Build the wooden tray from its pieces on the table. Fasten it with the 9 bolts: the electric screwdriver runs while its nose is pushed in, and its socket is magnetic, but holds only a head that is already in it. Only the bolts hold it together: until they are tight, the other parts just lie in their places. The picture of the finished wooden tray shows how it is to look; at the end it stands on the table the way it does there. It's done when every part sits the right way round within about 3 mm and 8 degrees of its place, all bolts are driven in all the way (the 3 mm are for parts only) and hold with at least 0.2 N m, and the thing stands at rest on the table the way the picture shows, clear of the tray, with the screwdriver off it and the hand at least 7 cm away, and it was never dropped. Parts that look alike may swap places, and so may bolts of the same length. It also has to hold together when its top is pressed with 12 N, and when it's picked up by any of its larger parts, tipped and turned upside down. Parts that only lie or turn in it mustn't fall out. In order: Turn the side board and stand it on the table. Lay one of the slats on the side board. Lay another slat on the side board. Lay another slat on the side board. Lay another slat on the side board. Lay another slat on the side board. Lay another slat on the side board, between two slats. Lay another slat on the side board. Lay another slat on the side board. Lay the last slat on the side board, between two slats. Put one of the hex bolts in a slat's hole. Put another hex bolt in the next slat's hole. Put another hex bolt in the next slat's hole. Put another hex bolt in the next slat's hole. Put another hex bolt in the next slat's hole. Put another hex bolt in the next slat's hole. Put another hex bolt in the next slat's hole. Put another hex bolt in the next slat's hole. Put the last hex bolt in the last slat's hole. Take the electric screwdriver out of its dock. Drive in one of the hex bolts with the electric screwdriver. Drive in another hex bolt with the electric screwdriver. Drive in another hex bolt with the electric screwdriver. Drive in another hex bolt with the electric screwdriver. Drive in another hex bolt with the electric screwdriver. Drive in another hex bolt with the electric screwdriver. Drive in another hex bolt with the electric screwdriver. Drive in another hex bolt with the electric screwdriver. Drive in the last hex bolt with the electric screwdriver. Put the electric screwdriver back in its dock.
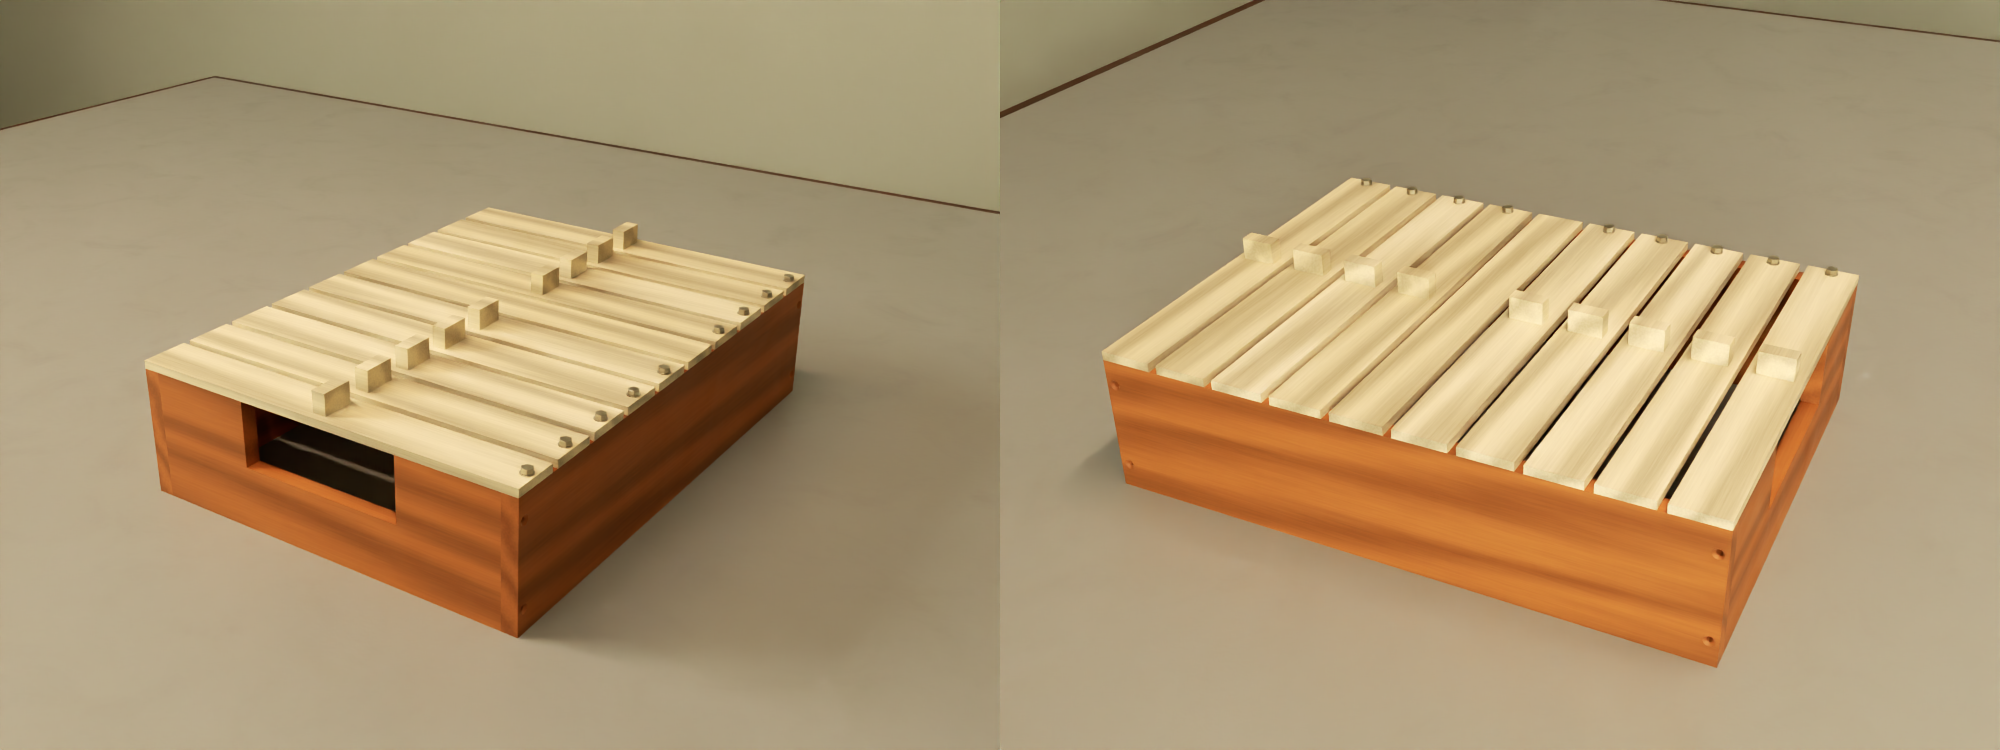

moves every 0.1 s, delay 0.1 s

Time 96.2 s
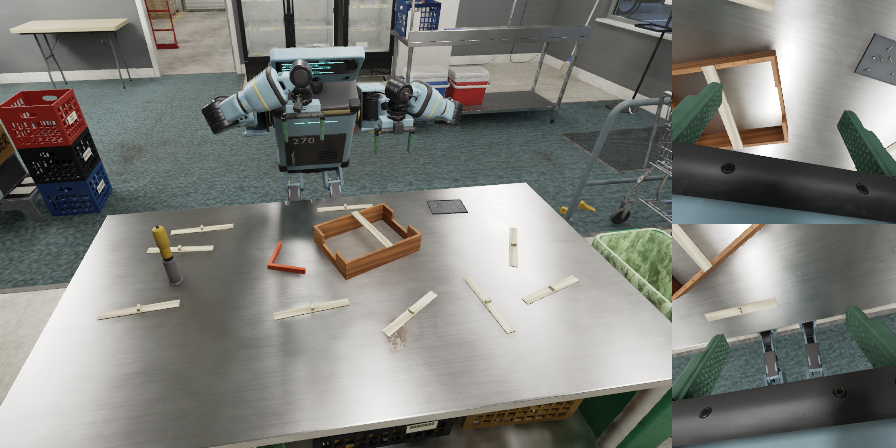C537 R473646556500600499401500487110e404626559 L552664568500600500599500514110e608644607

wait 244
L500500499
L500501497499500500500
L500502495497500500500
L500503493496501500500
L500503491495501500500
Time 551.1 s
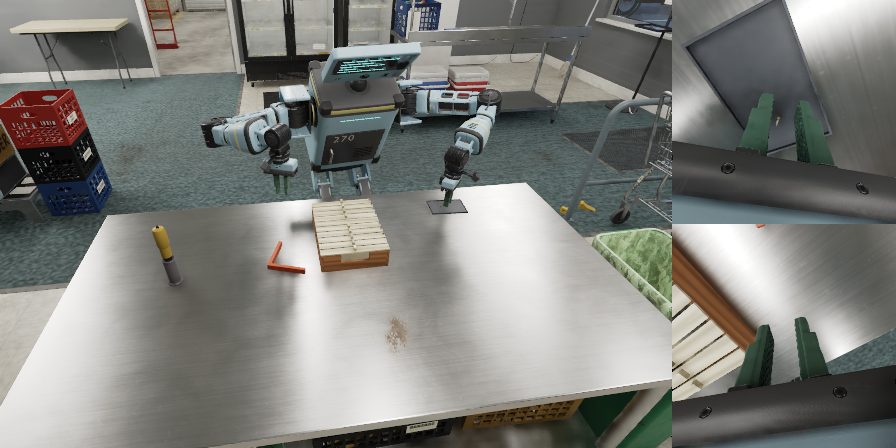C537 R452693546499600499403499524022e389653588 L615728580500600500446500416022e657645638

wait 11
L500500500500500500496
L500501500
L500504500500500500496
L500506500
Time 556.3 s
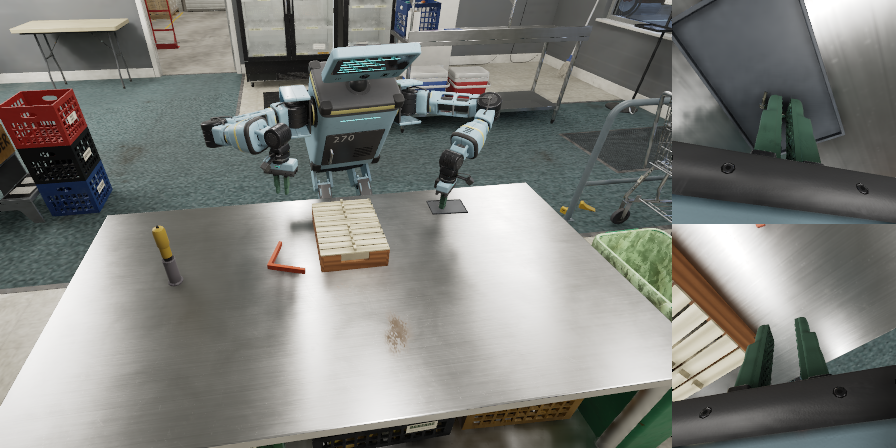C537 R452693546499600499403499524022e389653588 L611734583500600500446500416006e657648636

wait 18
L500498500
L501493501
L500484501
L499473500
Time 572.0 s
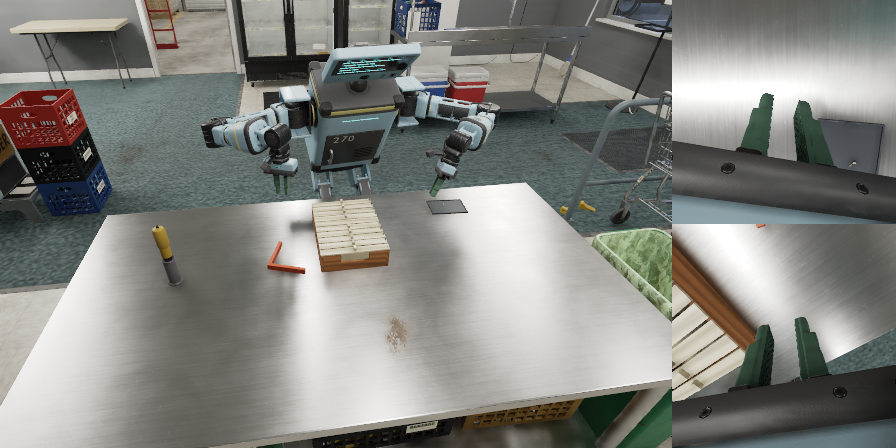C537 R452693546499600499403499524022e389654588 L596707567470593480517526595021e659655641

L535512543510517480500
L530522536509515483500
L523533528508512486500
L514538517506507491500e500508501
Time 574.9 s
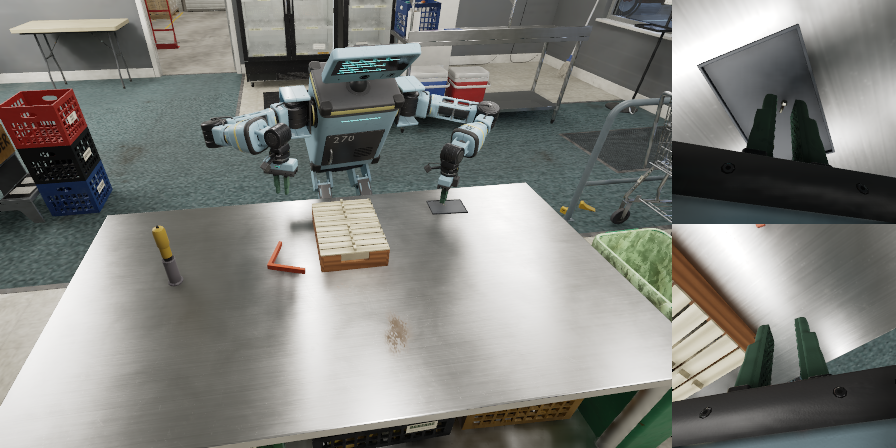C537 R452693546499600499403499524022e389654588 L612730587500600500550500586015e660660646

L499505501500505500500
L500505501500505500500
L501505501
L501505501
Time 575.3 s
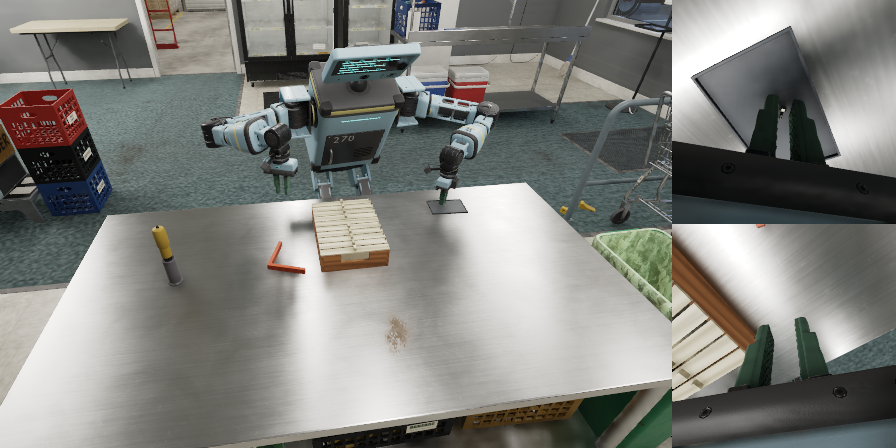C537 R452693546499600499403499524022e389654588 L612732587500600500556500583012e660661646

L500504500
L500504499
L500505500
L500505500
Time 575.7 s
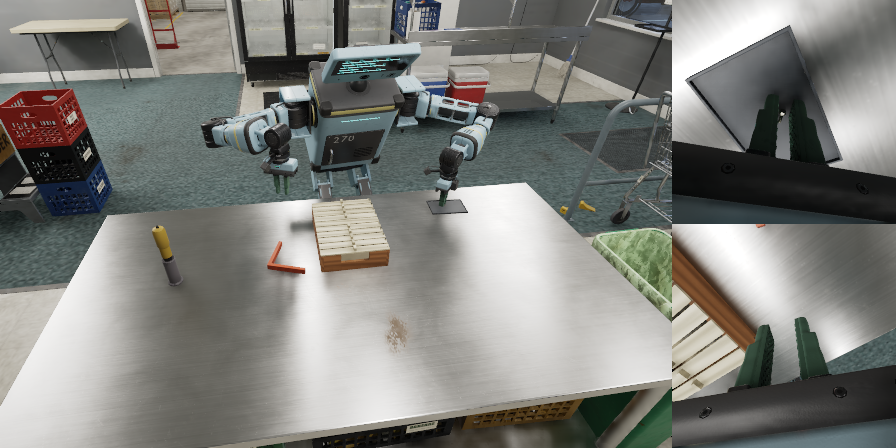C537 R452693546499600499403499524022e389654588 L612734587500600500556500583012e660662646

L500500500
hold
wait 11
L500500500500500500488
hold
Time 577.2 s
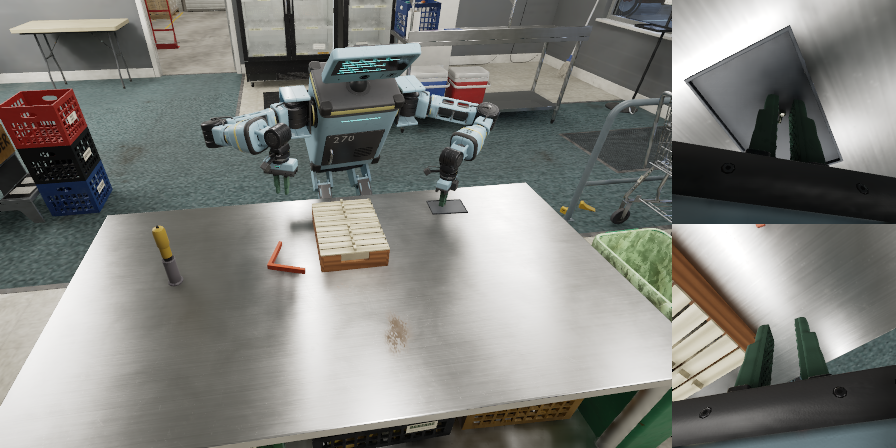C537 R452693546499600499403499524022e389654588 L612734587500600500556500583012e660662646

hold
hold
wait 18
L500497500
L500491499
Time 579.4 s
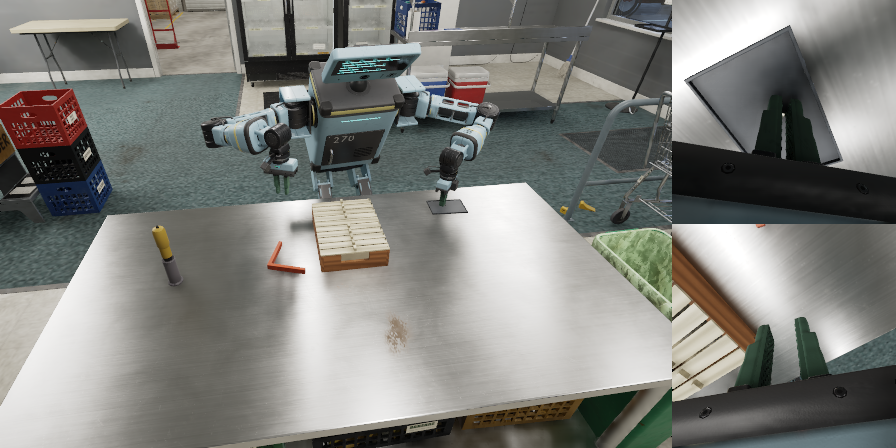C537 R452693546499600499403499524022e389654588 L612734587500600500556500583006e660662646

L500481499
L500471500
L497463498499499501500
L493459493498496503500
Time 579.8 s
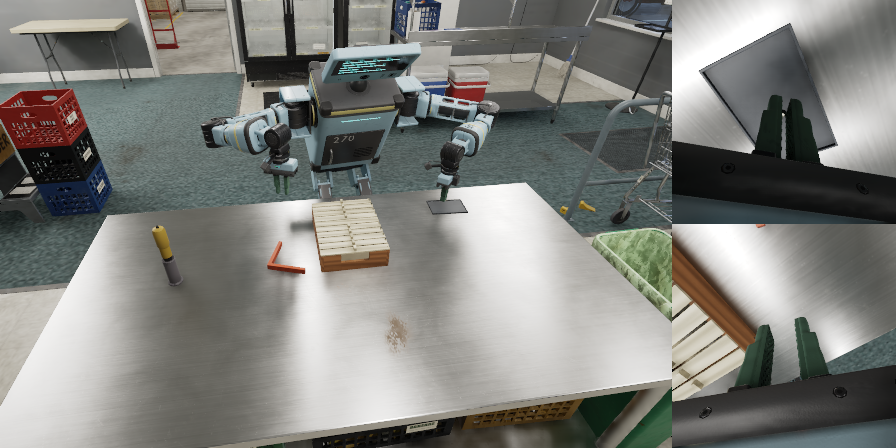C537 R452693546499600499403499524022e389654588 L612724587500600500556501583006e660658647

L487463483495492506500
L479472472492488510500e497491489
L473482463491485513500
L469490459490483516500
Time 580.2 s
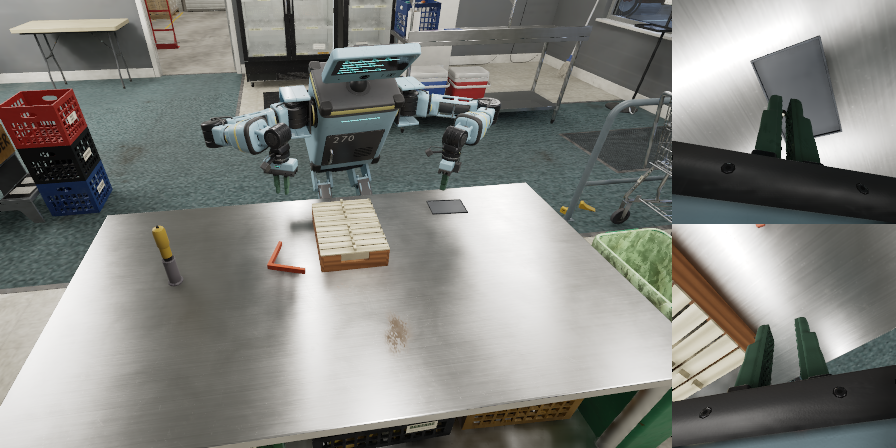C537 R452693547499600499403499524022e389654588 L605709578489599490542514590006e659654642

L468495457490483517500
L469496456491483518500
L470496455492483519500
L470495456493484520500e491510482
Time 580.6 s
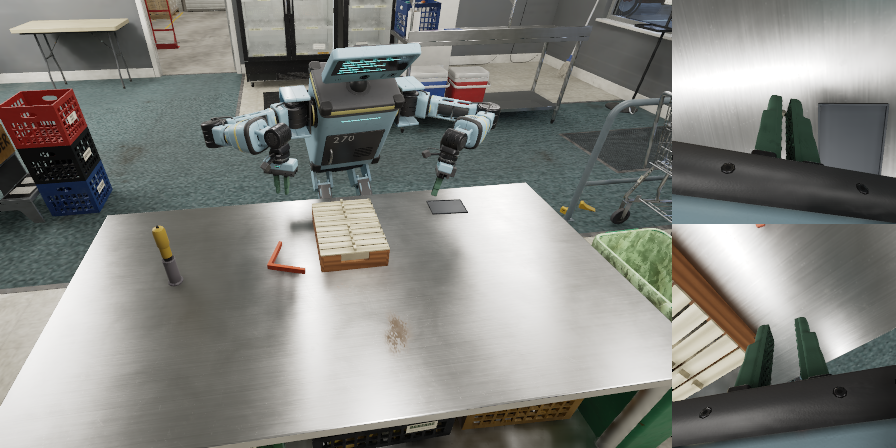C537 R452693546499600499403499524022e389654588 L591706559469591472511533594006e655659633

L469495457493484521500
L469496457494485521500
L469496457495486522500
L470494457495487523500
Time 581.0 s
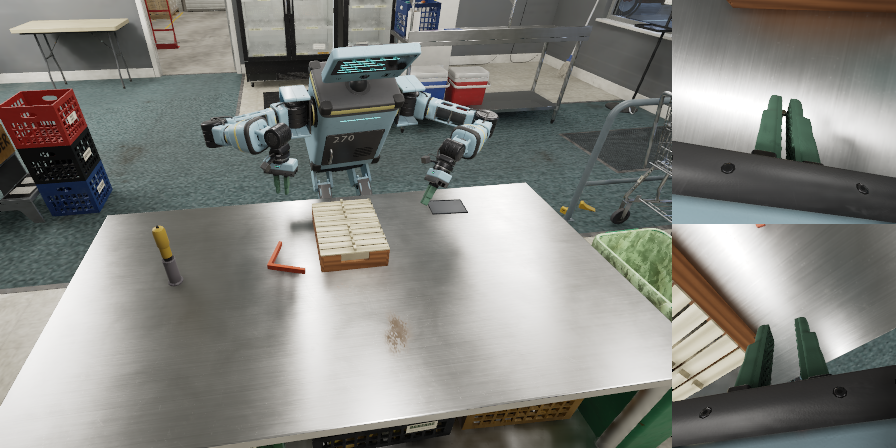C537 R452693547499600499403499524022e389654588 L577704540451575456478539590006e650665624

L470494457496487523500
L470495458497488523500e479519478
L470495458498490524500
L471494458498491525500
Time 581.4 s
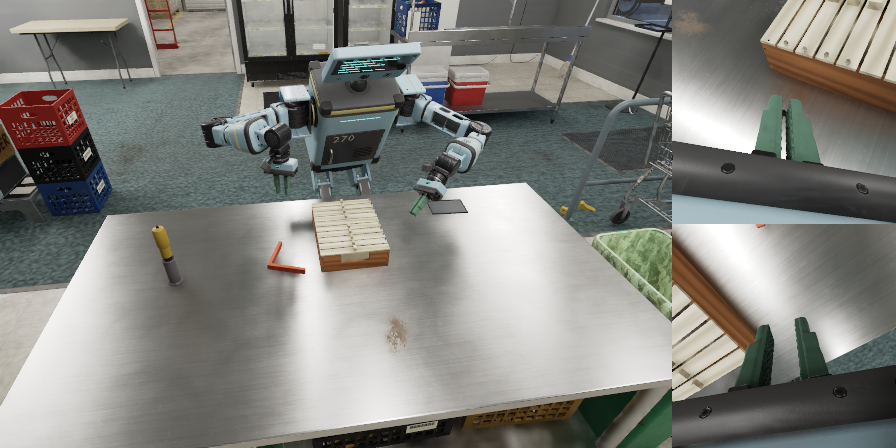C537 R452693546499600499403499524022e389654588 L564701521438553443450529581006e640674615

L471494459498492525500
L470495460499493525500
L472505466499494521500
L474520473499496516500
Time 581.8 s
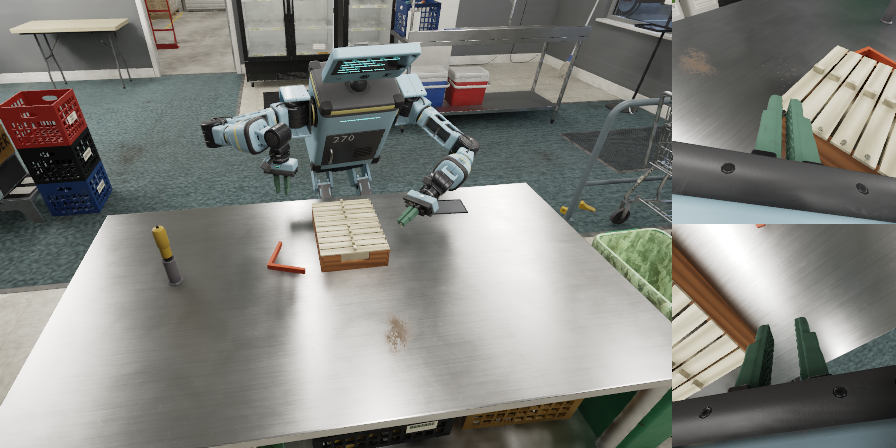C537 R452693546499600499403499524022e389654588 L550699503429527435434508575006e624687606

L480526483500498510500
L488523493500499504500
L495516499
L498510500
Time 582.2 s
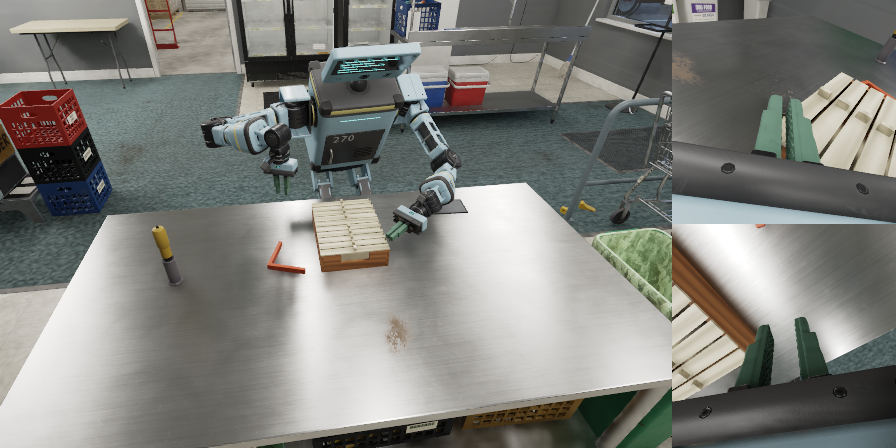C537 R452693546499600499403499524022e389654588 L543708497428518433432500573006e612697605

L498504500
L499502500500500500500
hold
hold
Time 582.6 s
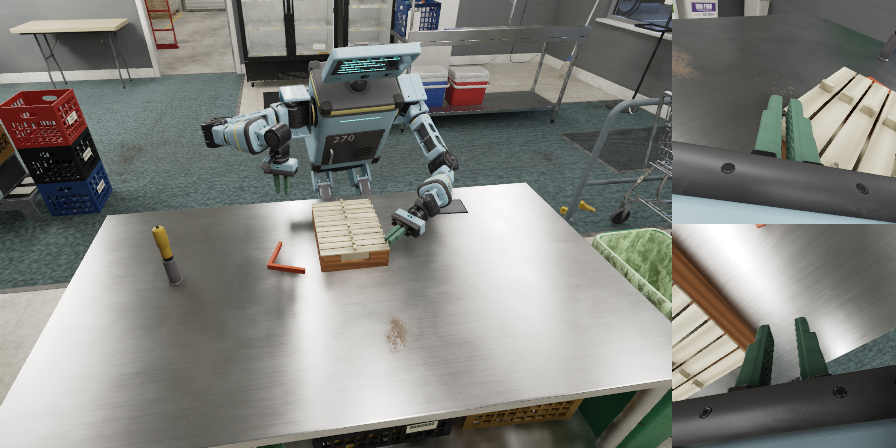C537 R452693546499600499403499524022e389654588 L542710497428518433432500573006e611698605

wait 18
L500501500
L500502500
L499503500
hold
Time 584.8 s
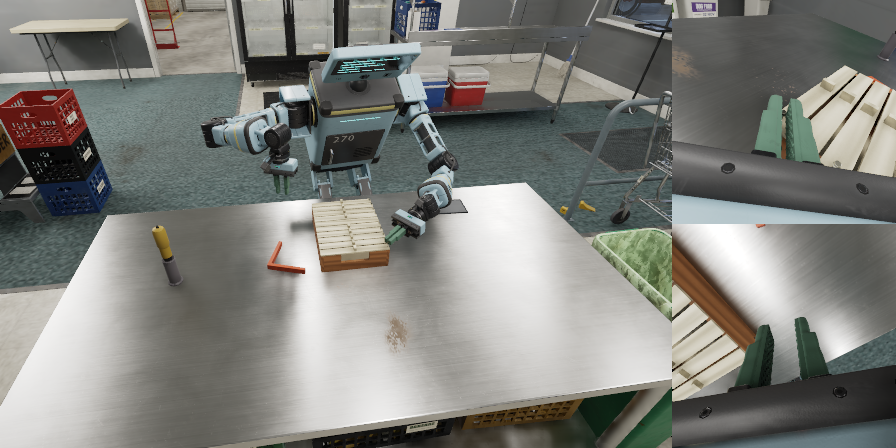C537 R452693546499600499403499524022e389654588 L542710497428518433432500573006e611698605

L500502500
L501502500
L500502500
L500502500
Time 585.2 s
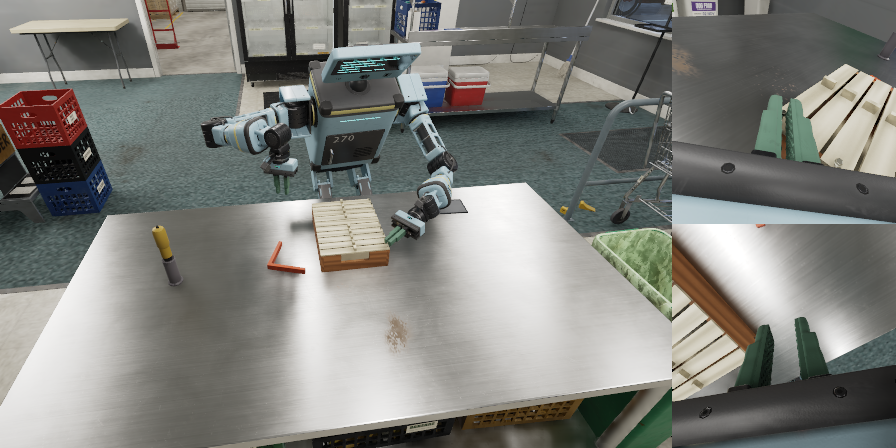C537 R452693546499600499403499524022e389654588 L542711497428518433432500573006e611699606

hold
L501501500
L500501500
L500502500
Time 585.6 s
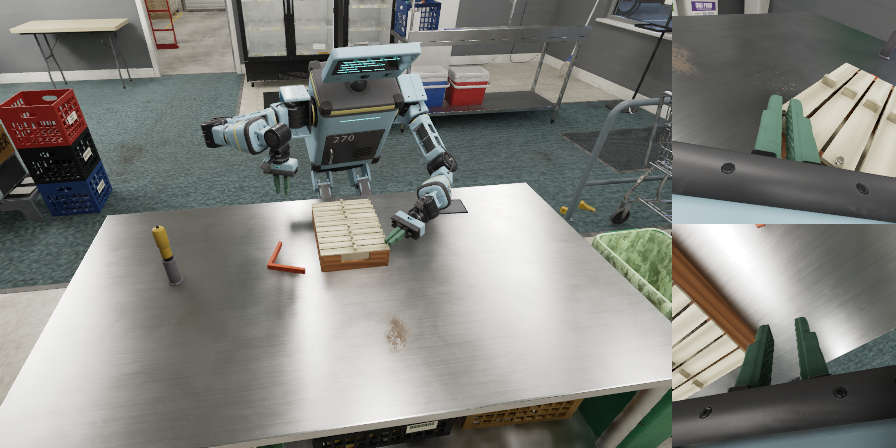C537 R452693546499600499403499524022e389654588 L542712497428518433432500573006e610699606

L500502500
L501502500
hold
hold
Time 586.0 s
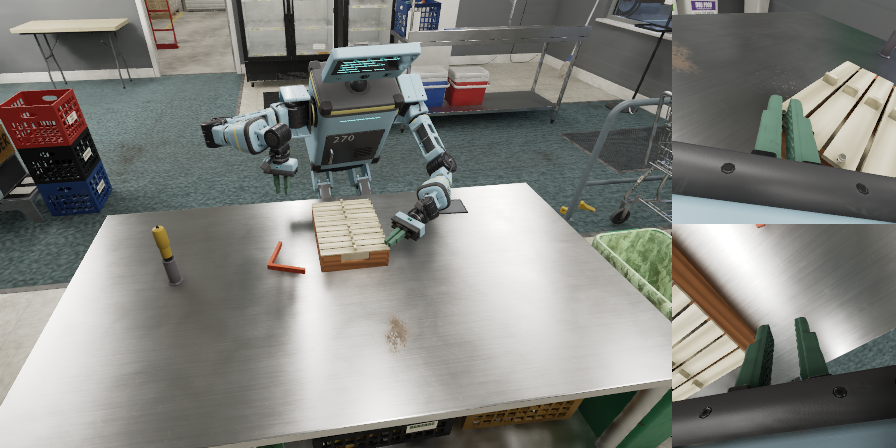C537 R452693546499600499403499524022e389654588 L543713497428518433432500573006e610700606

hold
hold
hold
hold
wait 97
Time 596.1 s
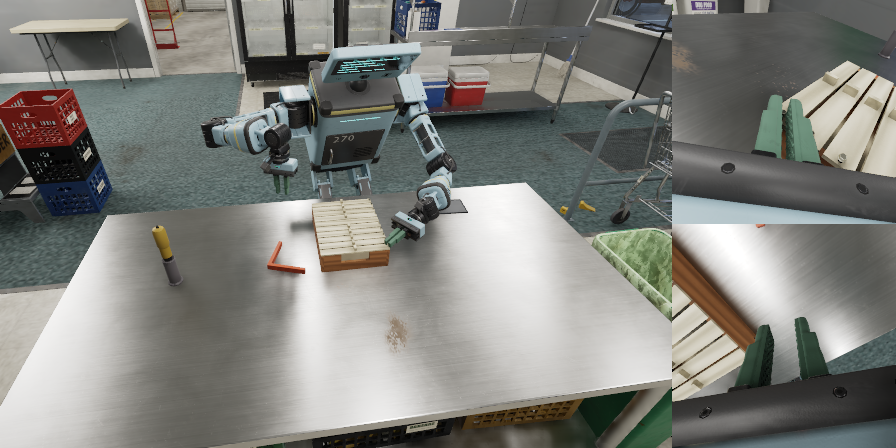C537 R452693546499600499403499524022e389654588 L543713497428518433432500573006e610700606

hold
hold
hold
hold
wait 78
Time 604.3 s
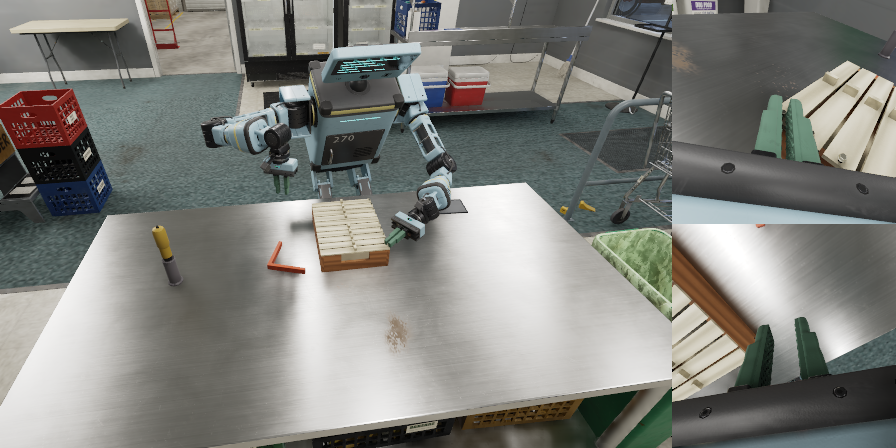C537 R452693546499600499403499524022e389654588 L543713497428518433432500573006e610700606

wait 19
L500500500499500500514
L500500500499500500508
hold
hold
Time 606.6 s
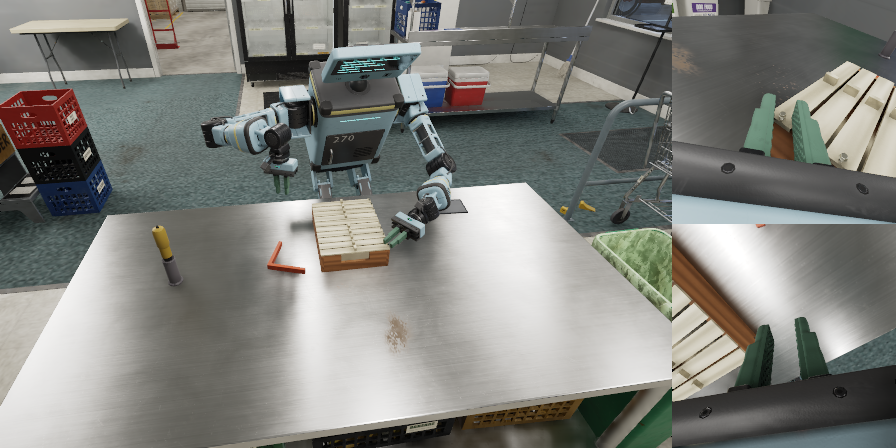C537 R452693546499600499403499524022e389654588 L543713497428517433432501573014e610700606

L501499501
L503495503
L507488507500500500504
L511477511
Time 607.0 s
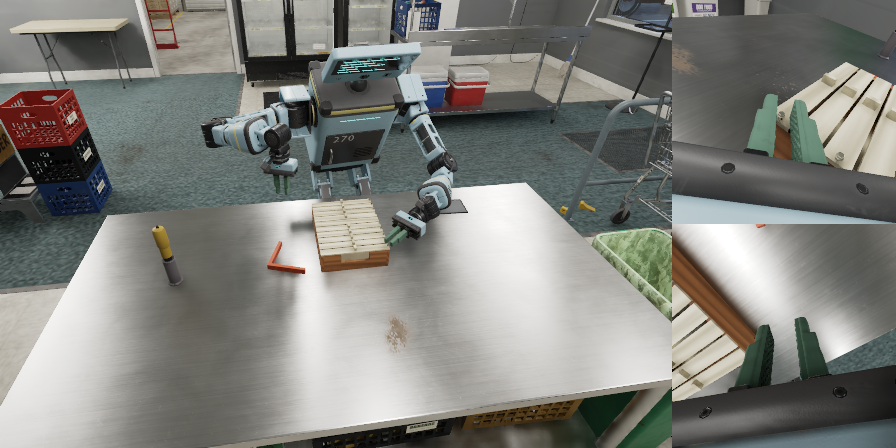C537 R452693546499600499403499524022e389654588 L544710499428517433432500573018e613699607

L515470516502500498500
L522471525505500495500
L527478533508500492500
L531488539512501488500
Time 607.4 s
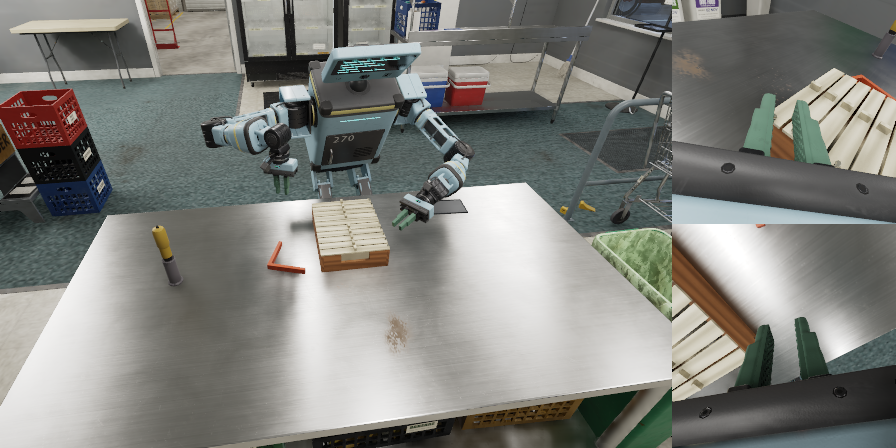C537 R452693546499600499403499524022e389654588 L554698509430527434431501573018e633683611

L532496541514501485505
L531500543515500484500
L530501544515500485497
L533500545515501484500e522471524
